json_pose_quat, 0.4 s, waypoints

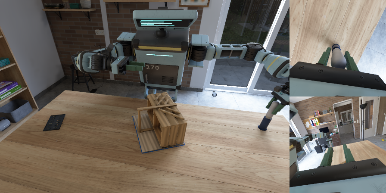R 499 -43 1196, 0 100 0, 100 0 1, 34. L 294 684 908, 4 -26 -97, -99 -16 1, 45. Base. Camera 1154 114 1468, -82 -18 -54, -21 98 0
{"right": {"position": [0.499, -0.043, 1.196], "rotation": [0.497, -0.499, -0.503, -0.501], "gripper": 0.034}, "left": {"position": [0.294, 0.684, 0.908], "rotation": [0.087, 0.756, -0.641, 0.098], "gripper": 0.045}, "base": [0.000, 0.000, 0.000]}

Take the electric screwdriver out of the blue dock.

{"left": {"position": [0.294, 0.684, 0.911], "gripper": 0.024}}
